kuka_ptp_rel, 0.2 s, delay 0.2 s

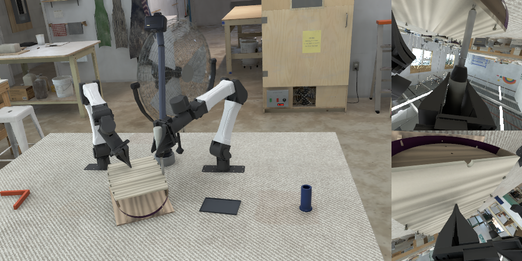R joints 35 -10 118 39 69 1, 284 -67 129, 21 59 -78, -68 66 31, 0. L joints 36 -29 132 3 90 0, 356 83 230, 78 -57 -27, 59 81 0, 29. Camera 1657 535 852, -91 -20 -37, -18 98 -8

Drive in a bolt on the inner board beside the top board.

L: PTP_REL {A1 0.00, A2 -0.03, A3 0.71, A4 -0.77, A5 0.04, A6 0.10}
L: GRIP(19.4)
